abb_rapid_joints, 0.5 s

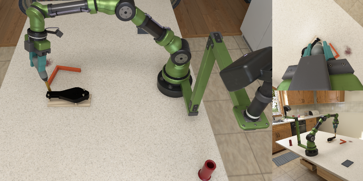R joints 4 42 7 54 -14 84 -74, 591 45 220, 24 25 -94, 74 -67 1, 38. Camera 249 765 891, -5 -64 -77, -100 8 0
MoveAbsJ [4.2,42.3,6.8,53.5,-13.8,83.6,-73.9], vmax, fine, tool0;
g_MoveTo 38.0;

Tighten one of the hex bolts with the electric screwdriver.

MoveAbsJ [4.3,42.6,6.9,54.2,-13.5,82.9,-73.7], vmax, fine, tool0;
g_MoveTo 28.6;
